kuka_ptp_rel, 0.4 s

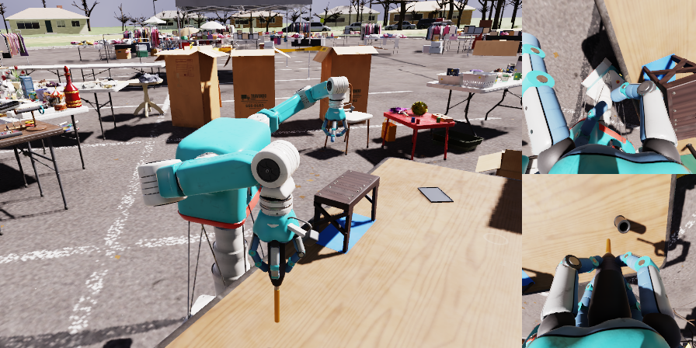R joints 106 109 -88 78 -76 107 -18, 350 -641 290, -1 0 -100, -99 -17 1, 26, tips 0 -20 122, 20 0 123, 0 20 122, -20 0 122. L joints 91 81 -53 114 -66 107 59, 384 307 280, 0 0 -100, 100 0 0, 11, tips 0 12 111, 97 0 108, 0 -12 111, -96 0 109. Torso joints 338. Base. Camera 484 -1206 722, -25 89 -38, 96 26 -2

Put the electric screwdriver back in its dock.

R: PTP_REL {A1 -4.13, A2 -0.94, A3 -1.77, A4 -8.83, A5 -0.61, A6 -3.67, A7 -9.28}
R: GRIP(11.3)
SET_base({forward -0.1, left 0.0, turn_left -0.04})
